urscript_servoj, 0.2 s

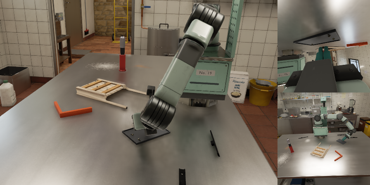R joints -84 84 -23 57 -5 87 -38, 228 381 47, 24 -77 -59, 94 34 -7, 6. Camera 166 1158 469, 9 -93 -36, -99 -11 3
servoj([-1.4652, 1.4577, -0.3961, 0.9984, -0.0950, 1.5110, -0.6572])
rq_move(238)

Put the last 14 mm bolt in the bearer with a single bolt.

servoj([-1.3637, 1.3205, -0.3535, 1.1687, -0.0973, 1.4191, -0.8275])
rq_move(245)
